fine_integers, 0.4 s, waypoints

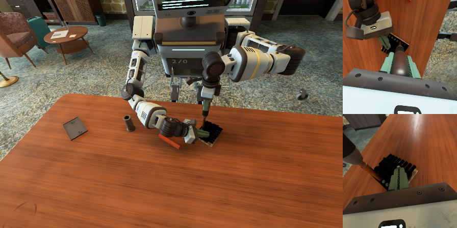R 526 106 42, -21 85 -49, 97 24 0, 3. L 465 96 190, 0 0 -100, -97 23 0, 34. Base. Camera 997 17 717, -66 -11 -74, -10 99 -5
52578,10568,4227,-13429,-17240,-7878,270,46521,9602,18954,19489,-24590,32,3401,0,0,0

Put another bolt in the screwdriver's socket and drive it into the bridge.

52591,10590,5201,-13810,-16782,-8461,0,47449,10195,25671,19503,-24612,36,0,-6,-15,0
